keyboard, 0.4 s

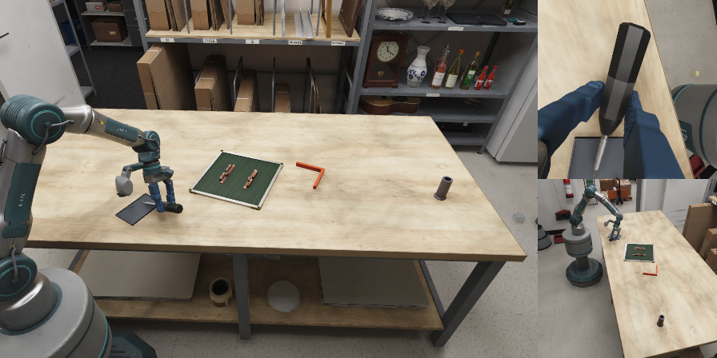R -385 870 886, 16 89 -42, -60 -25 -76, 32. Base. Camera 926, 1 63 77, 100 -1 0

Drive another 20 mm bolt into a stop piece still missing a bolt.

> a10 w5 e2 x32
